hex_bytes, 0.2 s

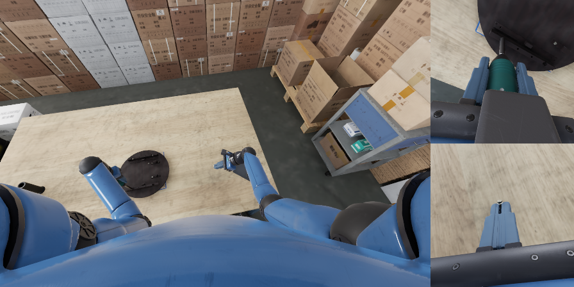R 8 902 364, -72 70 -2, -2 0 100, 2. L -486 822 246, 0 100 0, 86 0 52, 36. Base. Camera 993, 0 87 50, 100 0 0

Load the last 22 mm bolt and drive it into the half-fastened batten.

800800800800800800FFF800800800800800800B76800800800
